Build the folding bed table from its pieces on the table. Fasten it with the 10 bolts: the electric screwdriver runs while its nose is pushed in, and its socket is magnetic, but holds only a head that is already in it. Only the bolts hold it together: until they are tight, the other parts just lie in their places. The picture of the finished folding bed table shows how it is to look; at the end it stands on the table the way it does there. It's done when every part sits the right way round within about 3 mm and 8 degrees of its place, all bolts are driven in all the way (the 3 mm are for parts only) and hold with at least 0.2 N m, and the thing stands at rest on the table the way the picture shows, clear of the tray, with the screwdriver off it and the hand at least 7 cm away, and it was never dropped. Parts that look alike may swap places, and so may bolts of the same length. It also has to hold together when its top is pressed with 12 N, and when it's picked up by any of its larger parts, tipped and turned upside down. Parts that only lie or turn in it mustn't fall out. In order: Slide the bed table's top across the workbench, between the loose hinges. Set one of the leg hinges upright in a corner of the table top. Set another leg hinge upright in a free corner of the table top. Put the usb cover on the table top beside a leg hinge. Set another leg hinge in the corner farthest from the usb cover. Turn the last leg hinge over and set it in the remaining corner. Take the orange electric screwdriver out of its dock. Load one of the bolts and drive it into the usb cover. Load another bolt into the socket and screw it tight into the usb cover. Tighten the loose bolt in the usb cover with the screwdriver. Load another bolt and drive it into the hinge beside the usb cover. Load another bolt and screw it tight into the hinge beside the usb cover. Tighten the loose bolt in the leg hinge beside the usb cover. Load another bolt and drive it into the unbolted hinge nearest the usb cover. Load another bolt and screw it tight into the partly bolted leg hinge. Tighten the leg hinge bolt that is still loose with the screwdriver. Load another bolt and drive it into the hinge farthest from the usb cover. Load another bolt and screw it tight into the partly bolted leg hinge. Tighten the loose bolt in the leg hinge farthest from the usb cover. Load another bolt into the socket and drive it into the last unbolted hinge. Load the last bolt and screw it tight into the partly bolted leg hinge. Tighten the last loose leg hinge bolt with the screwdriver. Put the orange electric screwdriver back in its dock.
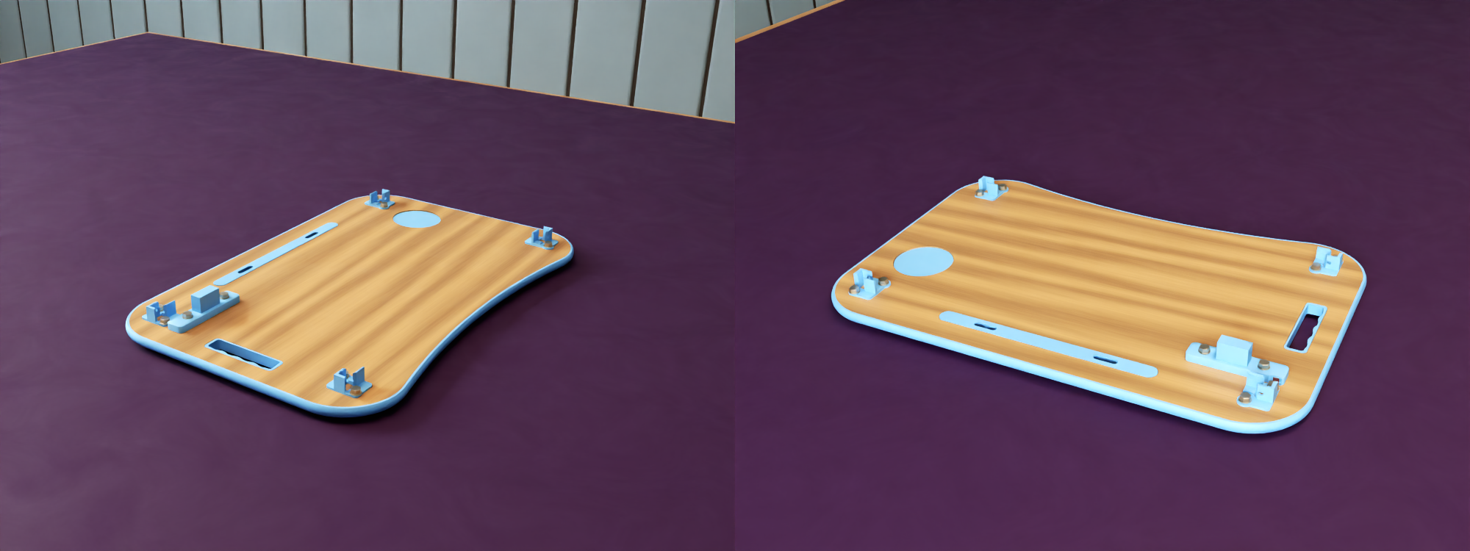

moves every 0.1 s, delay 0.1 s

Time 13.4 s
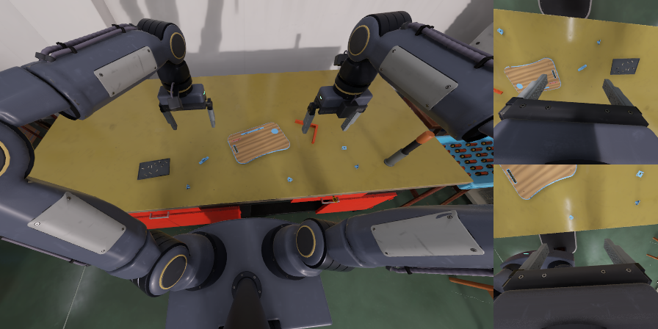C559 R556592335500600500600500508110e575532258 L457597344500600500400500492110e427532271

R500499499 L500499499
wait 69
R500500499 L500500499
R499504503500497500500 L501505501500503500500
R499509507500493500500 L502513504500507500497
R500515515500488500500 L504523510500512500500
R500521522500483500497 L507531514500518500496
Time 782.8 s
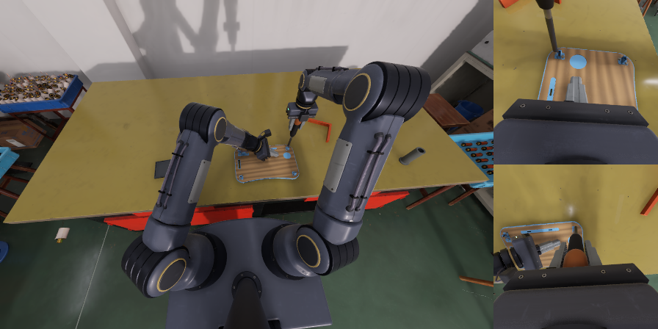C559 R554641381499600502600501508034e556545310 L538674368577564507509501400000e473574321

hold
hold
hold
hold
hold
hold
hold
hold
hold
R499498499
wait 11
R500500499
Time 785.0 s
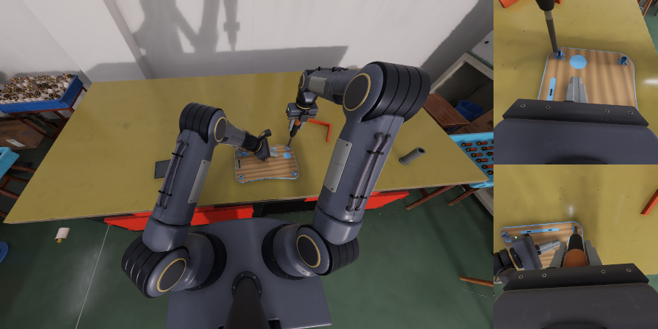C559 R554641381499600502600501508034e556545310 L538674368577564507509501400000e473574321

hold
hold
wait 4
R499499499
R499500499
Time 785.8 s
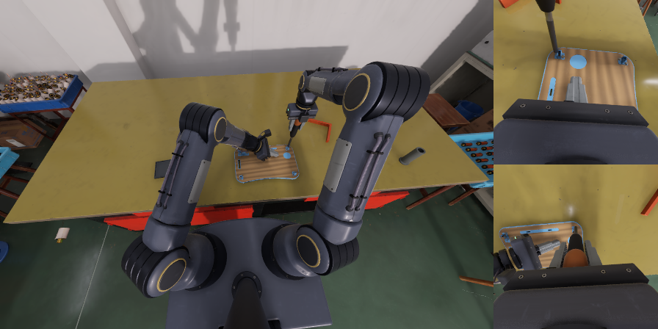C559 R554642381499600502600501508034e556545310 L538674368577564507509501400000e473574321

R499501499
R500500500
R499500500
R499500499
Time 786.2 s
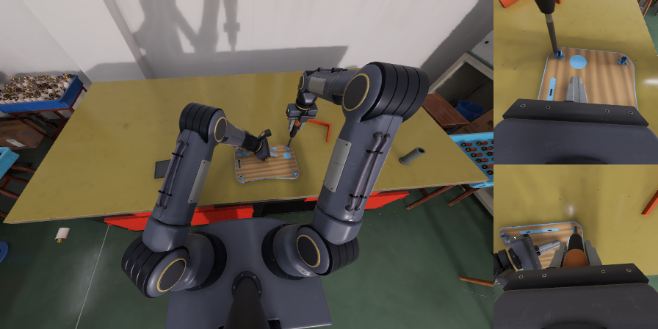C559 R554642381499600502600501508034e556546311 L538674368577564507509501400000e473574321

R498500498
hold
R500500498
hold
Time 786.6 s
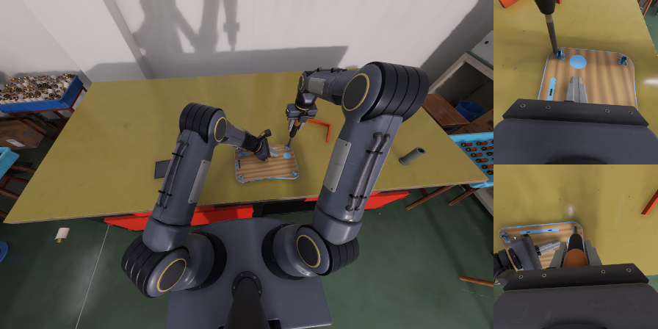C559 R554642381499600503600501508034e556545311 L538674368577564507509501400000e473574321

R501500498
R501500499
R500500500
hold
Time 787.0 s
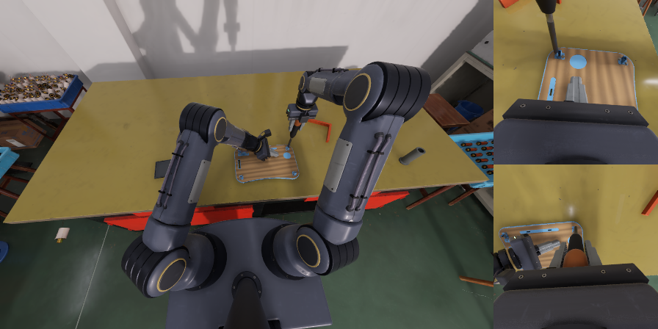C559 R554642381499600502600501508034e556545311 L538674368577564507509501400000e473574321

hold
R499501499
R499503499
R499504499
R499504499
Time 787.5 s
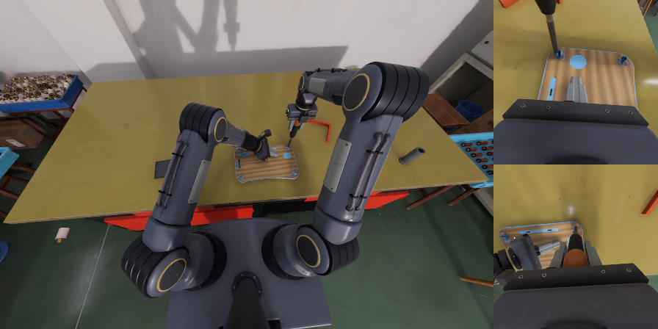C559 R554642381499600502600501508034e556546311 L538674368577564507509501400000e473574321

hold
R499502499
hold
hold
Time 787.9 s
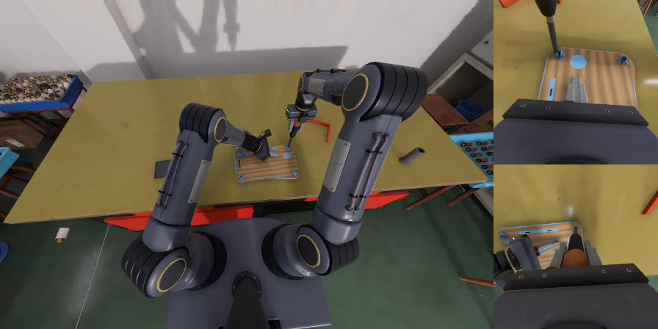C559 R554643381500600502600500508034e556546311 L538674368577564507509501400000e473574321

hold
hold
hold
hold
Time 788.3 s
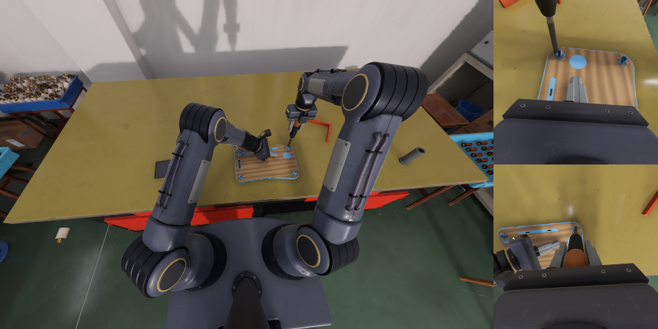C559 R554643381499600502600500508034e556546311 L538674368577564507509501400000e473574321

hold
hold
hold
hold
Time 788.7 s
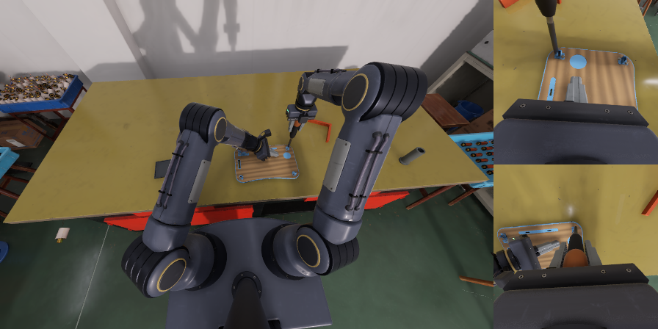C559 R554643381499600502600500508034e556546311 L538674368577564507509501400000e473574321

hold
R499503499
R499504499
hold
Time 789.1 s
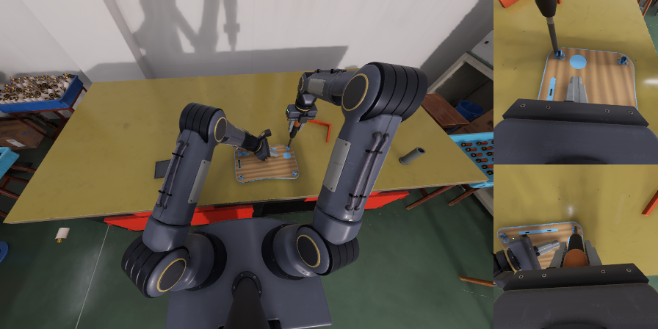C559 R554643381499600502600500508034e556546311 L538674368577564507509501400000e473574321

hold
hold
hold
hold
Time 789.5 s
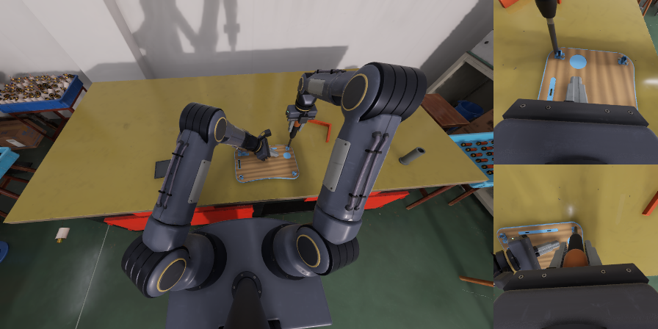C559 R554643381499600502600500508034e556546311 L538674368577564507509501400000e473574321

hold
R500503499
hold
hold
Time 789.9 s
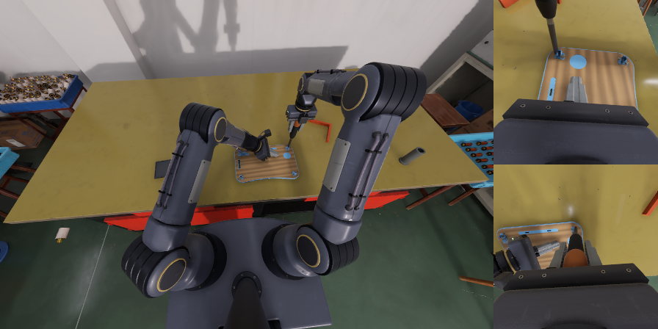C559 R554644381499600502600501508034e556546312 L538674368577564507509501400000e473574321

hold
hold
hold
R499503499
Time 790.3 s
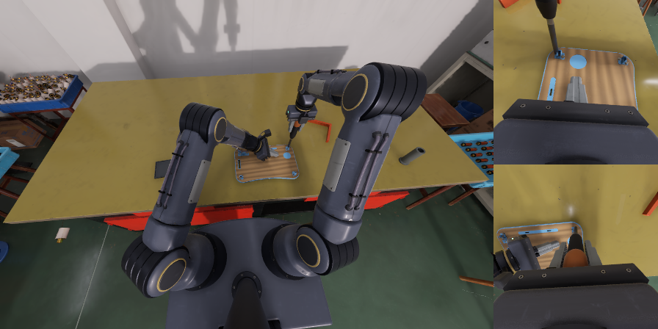C559 R554644381499600502600501508034e556546312 L538674368577564507509501400000e473574321

hold
hold
hold
hold
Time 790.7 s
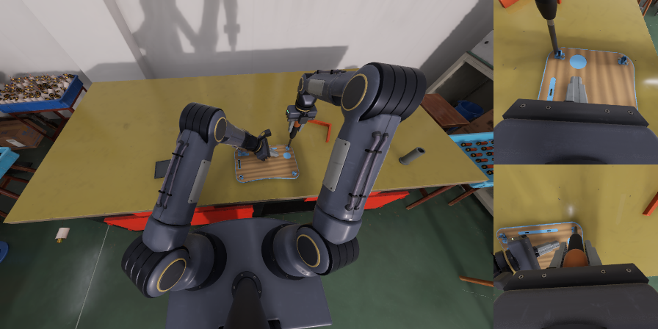C559 R554644381499600502600501508034e556546312 L538674368577564507509501400000e473574321

hold
hold
hold
hold
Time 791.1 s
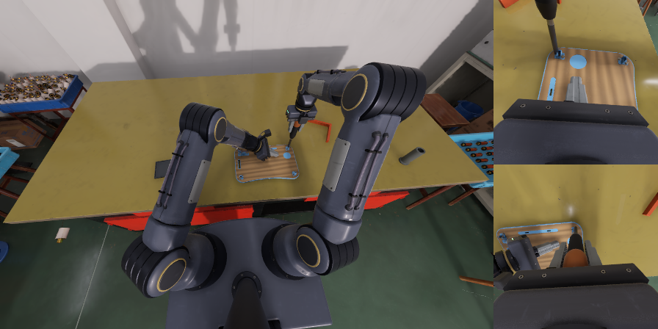C559 R554644381499600502600501508034e556546312 L538674368577564507509501400000e473574321

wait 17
R499500499
R499496499
R499493499
R499489498
R499486498
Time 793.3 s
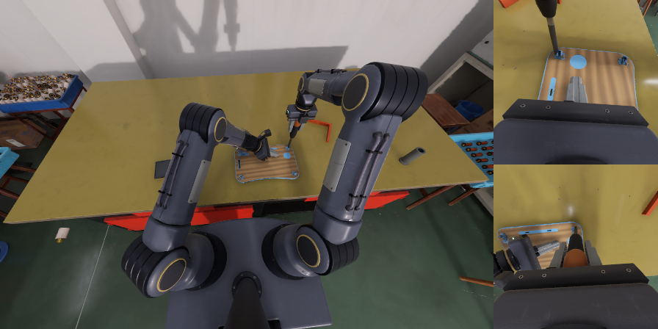C559 R554642381499600502600501508034e556545310 L538674368577564507509501400000e473574321

R499489499
R498492498
R497494496499500500500
R496495495
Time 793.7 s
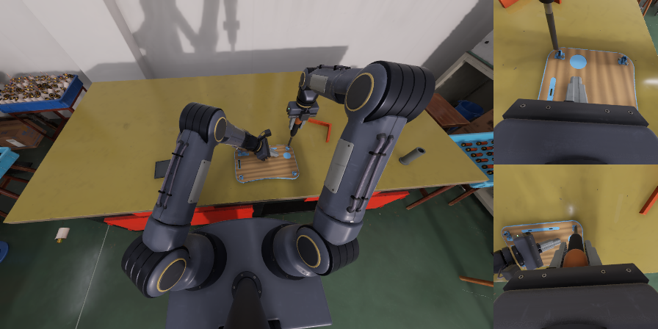C559 R554638380499600502600501508034e556544309 L538674368577564507509501400000e473574321

R496495495498500500500
R496495494
R496495495499500499500
R497496496
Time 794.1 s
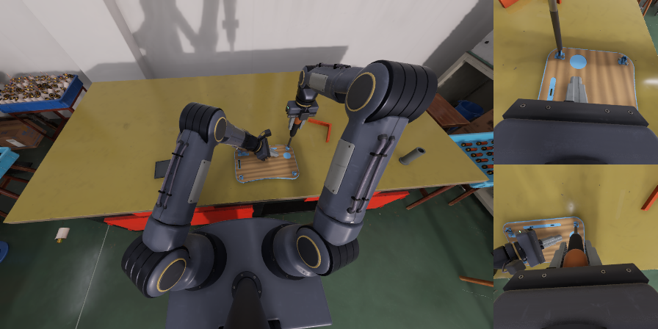C559 R552637378499600499600501508034e556543308 L538674368577564507509501400000e473574321

hold
hold
hold
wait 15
R499501499
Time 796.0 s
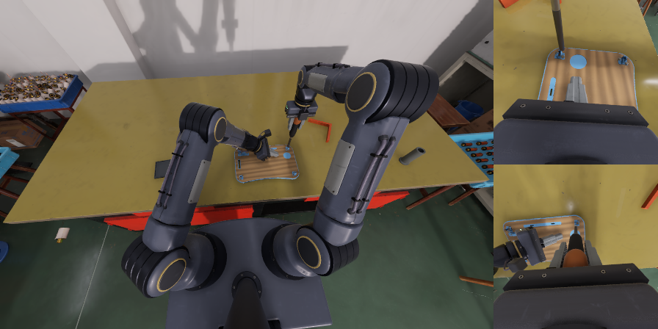C559 R552637378500600499600500508034e556543308 L538674368577564507509501400000e473574321

R499506499
R499508500e496503506
R499508500
R499506500
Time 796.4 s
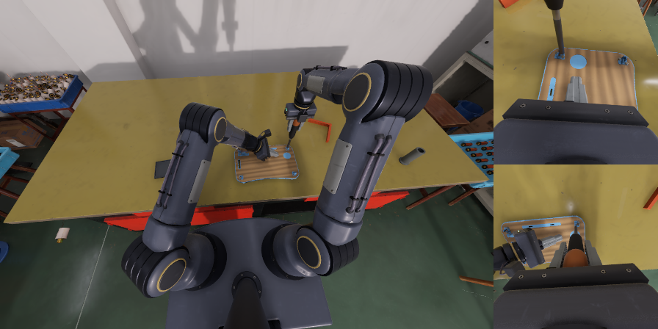C559 R551641378500600499600500508034e554544309 L538675368577564507509501400000e473574321

R500504499
R500502499
R500501499
R499500499
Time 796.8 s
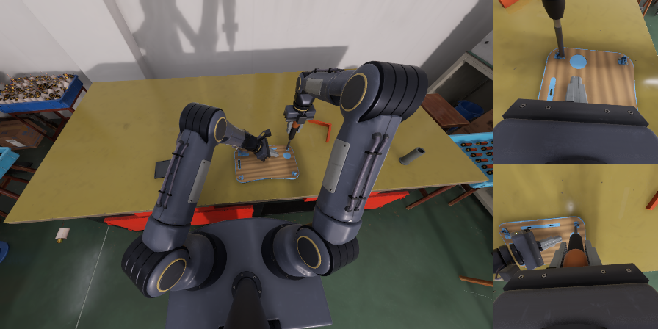C559 R552642378500600499600500508034e555545310 L538675368577564507509501400000e473574321

R499501498
hold
R500500498
hold
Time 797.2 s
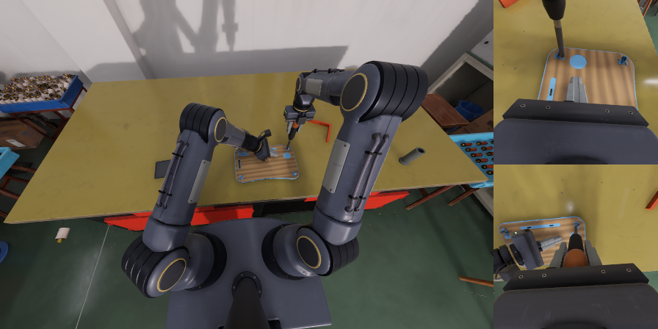C559 R552642378500600499600500508034e555544310 L538675368577564507509501400000e473574321

R500500499
hold
R499500500
hold
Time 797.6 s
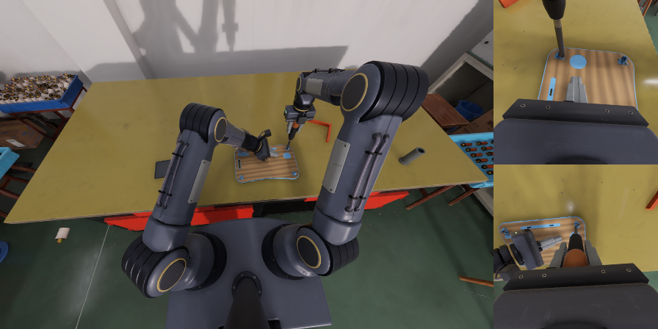C559 R552642378500600499600500508034e555545310 L538674368577564507509501400000e473574321

R498500499
hold
hold
R500501499
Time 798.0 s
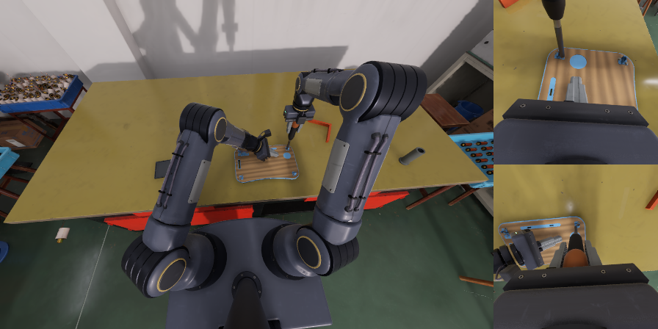C559 R551642378500600499600500508034e554545310 L538674368577564507509501400000e473574321

R500502499
R500503500
R499505500
hold
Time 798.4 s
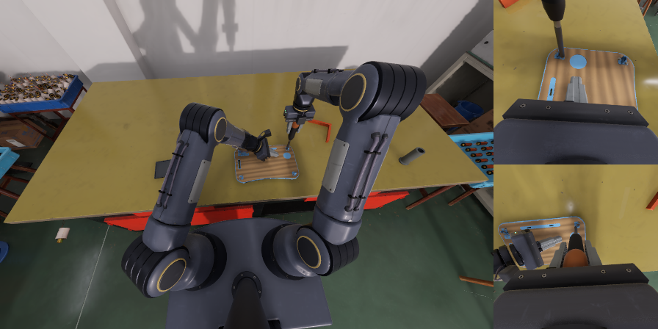C559 R552643378500600499600500508034e554545311 L538675368577564507509501400000e473574321

R499503499
hold
hold
hold
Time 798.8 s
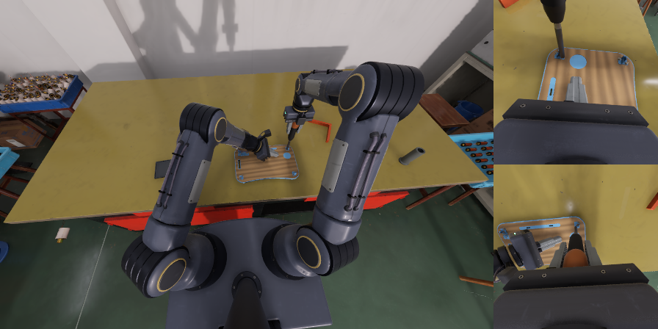C559 R552643378500600499600500508034e554545311 L538674368577564507509501400000e473574321

hold
hold
hold
hold
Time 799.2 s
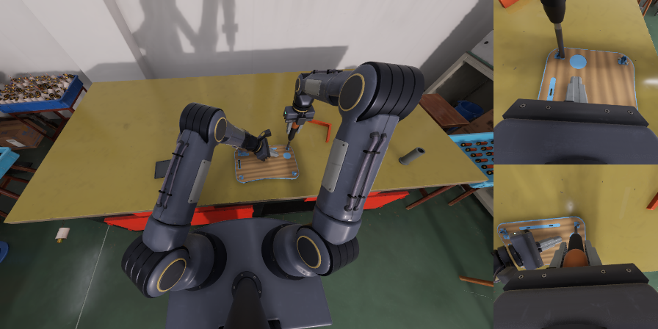C559 R552643378500600499600500508034e554545311 L538674368577564507509501400000e473574321

hold
R499503499
R499504499
hold
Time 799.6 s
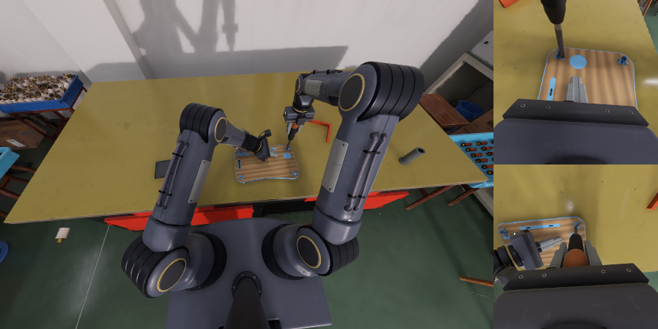C559 R552644378500600499600500508034e554545311 L538674368577564507509501400000e473574321

hold
R499503499
hold
R499503500
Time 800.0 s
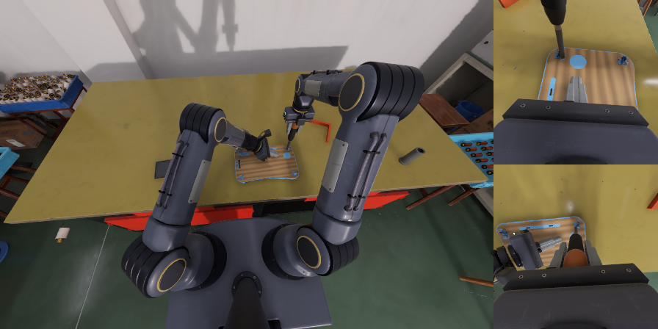C559 R552644378500600499600500508034e554545311 L538674368577564507509501400000e473574321

hold
hold
R499502499
hold
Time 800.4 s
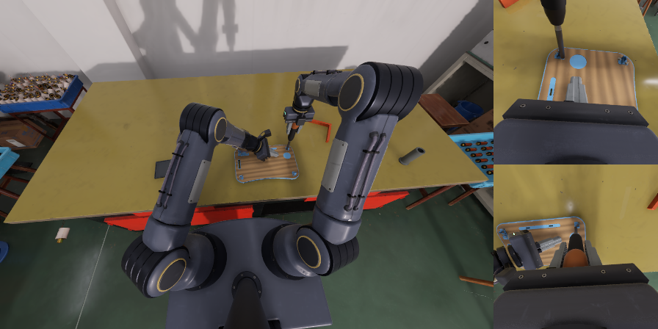C559 R552644378500600499600500508034e554545311 L538674368577564507509501400000e473574321

hold
R499503500
hold
hold
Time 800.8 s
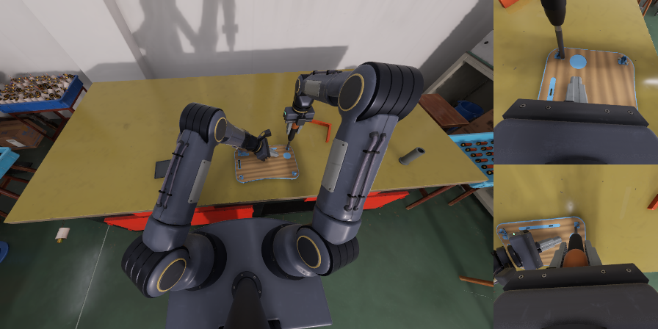C559 R552644378500600499600500508034e554545311 L538674368577564507509501400000e473574321

hold
hold
hold
hold
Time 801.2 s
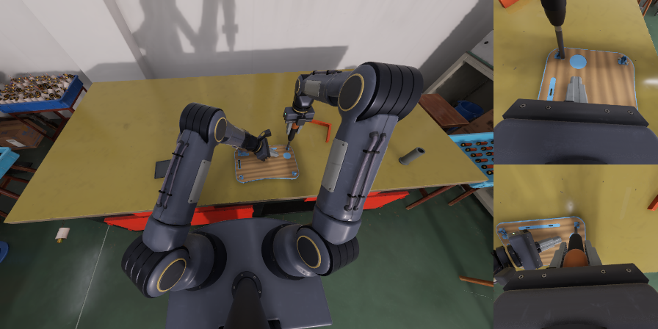C559 R552644378500600499600500508034e554545311 L538674368577564507509501400000e473574321

hold
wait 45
R499501499
R499498499
R499495500
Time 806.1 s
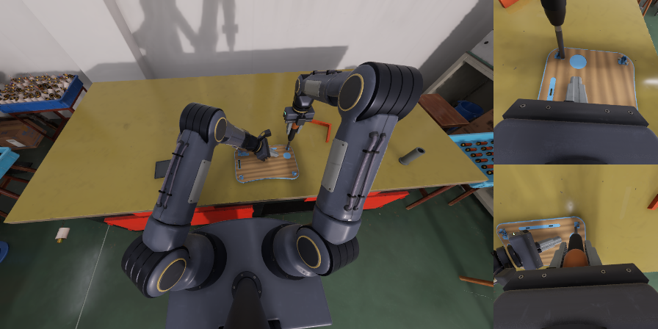C559 R552644378500600499600500508034e554545311 L538674368577564507509501400000e473574321

R499492500
R499488500
R499486499
R500489499 L498504497499500501508
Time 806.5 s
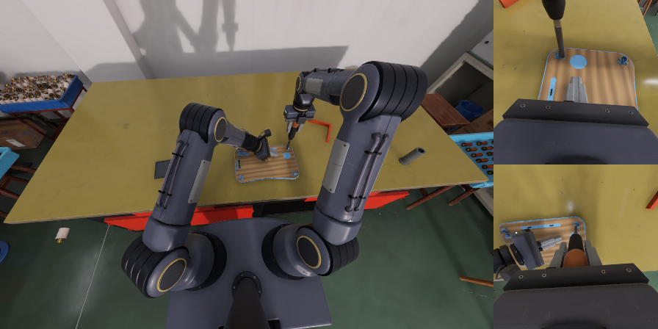C559 R551641378500600499600500508034e555544309 L538674368577564507509501400000e473574321

R500489499 L498500497
R500486499 L497495497500500501513
R499476499 L495488497500500501500e502490494
R499466498 L489481496500500501515
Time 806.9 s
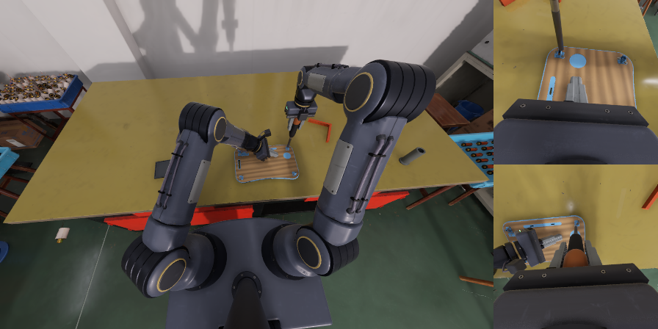C559 R552635378500600499600500508034e555542306 L537673367576565507509500400012e473571319

R499461499 L480479492500500503500
R499463500 L471481488500500505507
R499471500 L463483486499500506500
R499481499 L456485484499501507507
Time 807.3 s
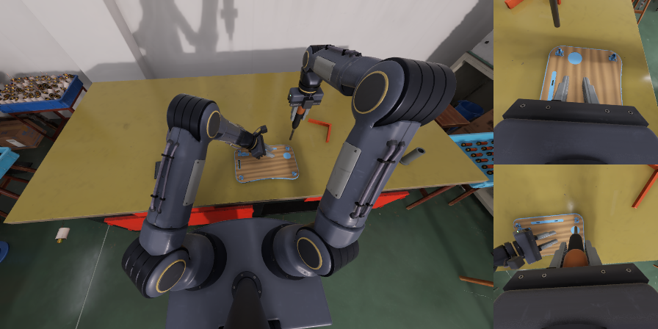C559 R552620378500600499600500508034e556540303 L527665364572569507509501400027e468560314

R500490499 L451487482499501508500e487476483
L449489482499500508507
L451489482499500508500
L450488482499501508507
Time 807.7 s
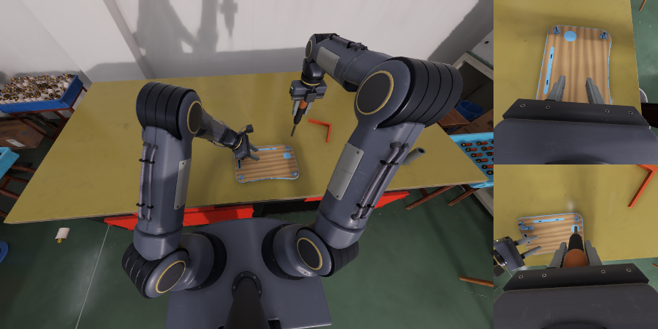C559 R552617378500600499600500508034e556539302 L506659357564577506509500400041e461550306

L452487483499501508500e489482482
L452487483499500508506
L453487483499500508500
L452487482499500508506
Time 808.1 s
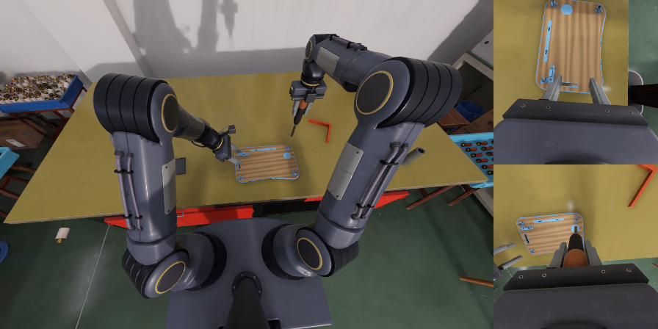C559 R552617378500600499600500508034e556540302 L485654349555583505509501400054e455542297

L452488482499500509500
L451489481499501509500e492489482
L451488481499501508500
L451487482499500508500
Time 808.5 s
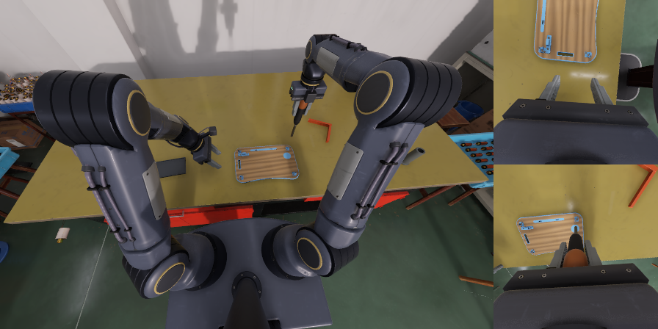C559 R552617378500600499600500508034e556540302 L464648342544590504508501400060e450536288

L456488485499500507500
L465491488499500506500
L476494491499500504500
L485496494499501503500
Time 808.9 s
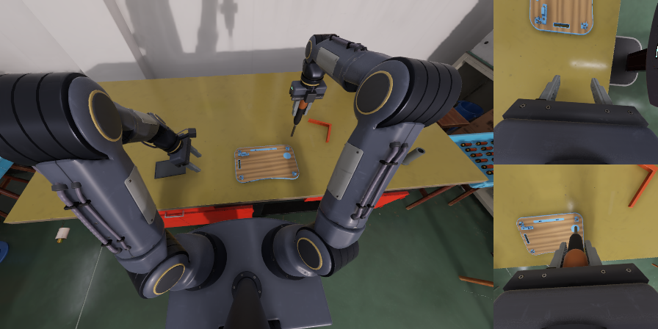C559 R552617378500600499600500508034e556540302 L447644336536593504509500400060e445533282

L493498497
hold
hold
hold
hold
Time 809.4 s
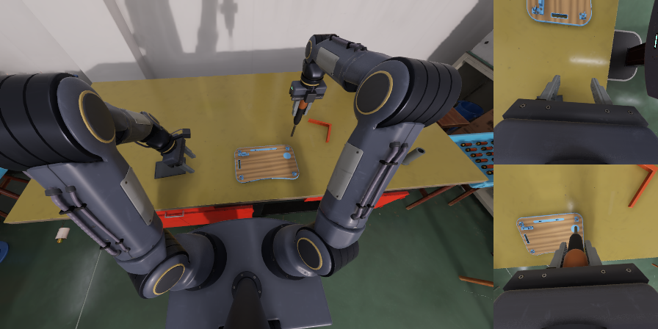C559 R552617378500600499600500508034e556540302 L444643335534594503508500400060e445533282

hold
B500498500
B500489500
B500474500
R503499499 B500460500
B500450500
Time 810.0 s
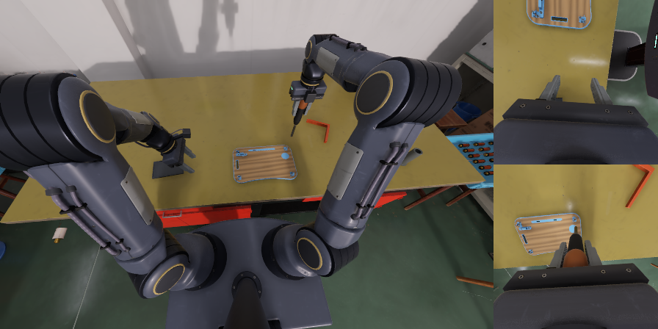C559 R552617378500600499600500508034e560540303 L445643336535594503508500400060e449533282

B500445500
B500443500
B500447500
B500455500
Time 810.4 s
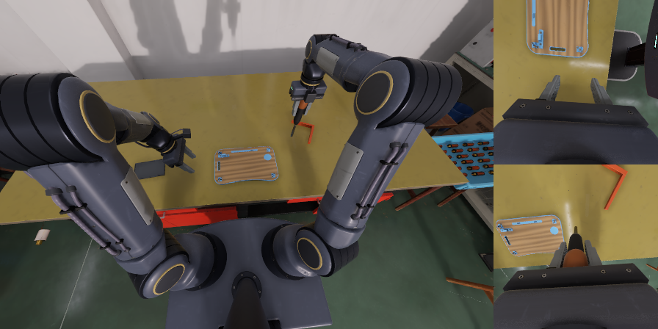C559 R552617378500600499600500508034e558539302 L444643335534594503508500400060e447533282

B500466500
B500482500
hold
hold
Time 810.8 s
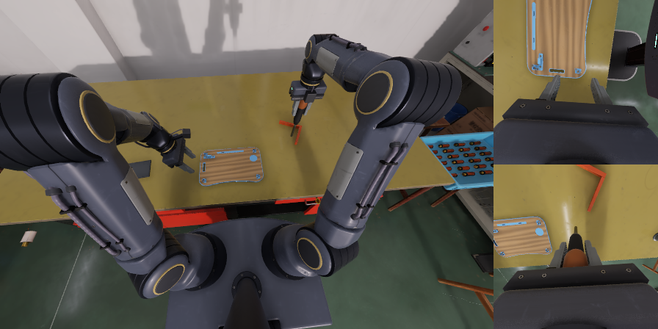C559 R551617378500600499600501508034e555539302 L444643335534594503508500400060e444533282

hold
hold
hold
hold
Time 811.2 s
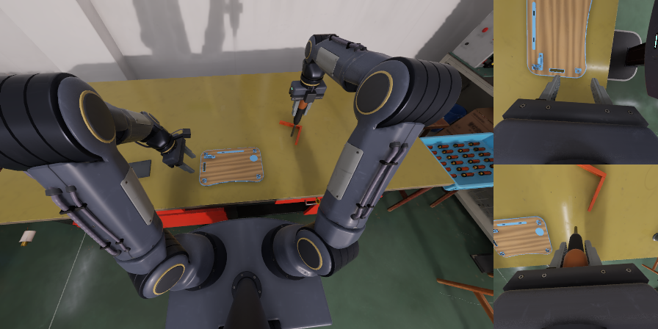C559 R552617378500600499600500508034e556540302 L444643335534594503508500400060e445533282

hold
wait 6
R501498498
R507498497
R515499496
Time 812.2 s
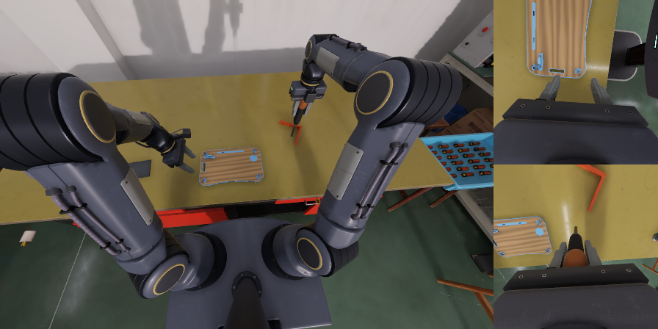C559 R552617378500600499600500508034e557539302 L445643335534594503508500400060e445533282

R525499494
R535498492
R544499490
R549500488
